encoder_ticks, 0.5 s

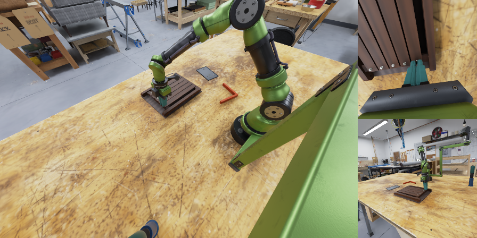R joints -11 38 20 94 -30 60 -70, 412 204 53, -1 1 -100, -100 0 1, 5. Camera 32 450 536, 41 -40 -82, -69 -72 0
1918,2477,2272,3118,1706,2727,1256,5

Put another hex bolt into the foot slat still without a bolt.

1917,2480,2271,3119,1706,2722,1259,20
